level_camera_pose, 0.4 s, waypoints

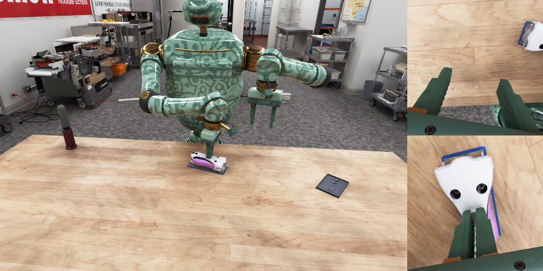R 28 506 831, -7 100 3, -36 0 -93, 4. L 214 362 819, 0 100 0, -93 0 36, 57. Base. Camera 1326, 0 45 89, 100 -1 0
R507627458493600503464500407004 L553590455500600500407500536057 B500500500

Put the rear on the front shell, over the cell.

R506627458494600502464500407000 L553591455500600500407500536057
